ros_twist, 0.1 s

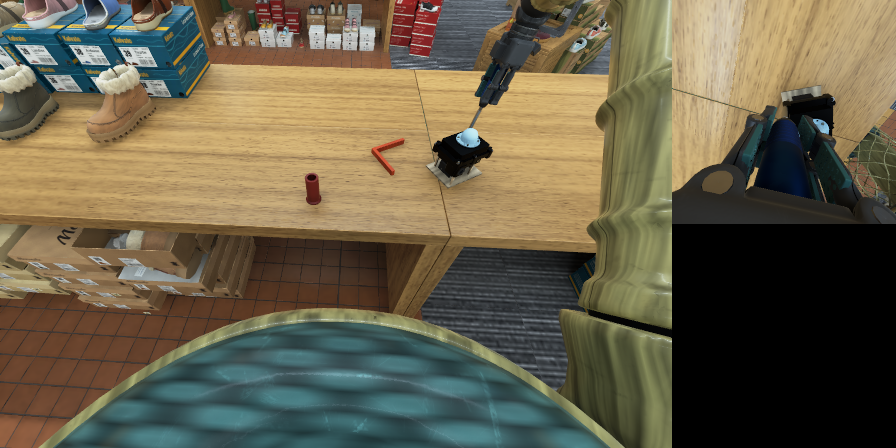R 941 -402 217, -11 15 -98, -99 -6 10, 31. Base. Camera 124 3 656, 59 3 -81, 6 -100 0

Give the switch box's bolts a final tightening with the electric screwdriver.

twist: {linear: {x: -0.002, y: 0.000, z: -0.018}, angular: {x: 0.00, y: 0.00, z: 0.00}}
gripper: {position: 0.000}
cmd_vel: {linear: {x: 0.000, y: 0.000}, angular: {z: 0.00}}
